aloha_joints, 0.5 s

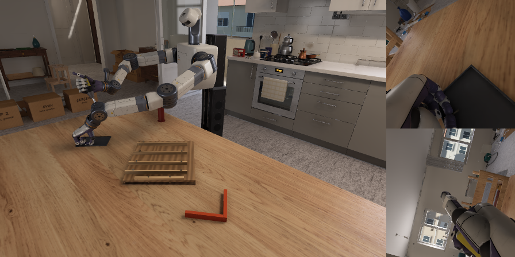R joints 84 14 -107 73 -49 -46 -109, 731 86 284, 33 84 44, 94 -31 -12, 0, tips 67 94 80, 21 40 81, 5 40 80, -11 38 78, -29 45 75. L joints 67 27 -63 38 83 -50 -29, 761 274 -4, 0 0 -100, -87 49 -1, 0, tips 18 -39 104, 19 -54 105, 6 -44 69, -10 -40 61, -21 -40 56. Torso joints 605. Base. Camera 694 1377 564, -38 -82 -43, -91 42 1
[1.176, 0.474, -1.108, 0.668, 1.443, -0.867, -0.503, 0.00, 0.018, -0.039, 0.104, 0.019, -0.054, 0.105, 0.006, -0.044, 0.069, -0.010, -0.040, 0.061, -0.021, -0.040, 0.056, 1.463, 0.246, -1.867, 1.278, -0.858, -0.810, -1.902, 0.00, 0.067, 0.094, 0.080, 0.021, 0.040, 0.081, 0.005, 0.040, 0.080, -0.011, 0.038, 0.078, -0.029, 0.045, 0.075, 0.605, 0.000, 0.000, 0.000]

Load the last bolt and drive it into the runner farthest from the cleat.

[1.175, 0.470, -1.106, 0.660, 1.444, -0.866, -0.509, 0.00, 0.018, -0.040, 0.105, 0.019, -0.053, 0.107, 0.007, -0.044, 0.064, -0.010, -0.041, 0.058, -0.021, -0.041, 0.052, 1.466, 0.247, -1.868, 1.280, -0.851, -0.806, -1.907, 0.00, 0.065, 0.095, 0.081, 0.021, 0.040, 0.077, 0.005, 0.040, 0.074, -0.012, 0.039, 0.072, -0.029, 0.045, 0.074, 0.605, 0.000, 0.000, 0.000]
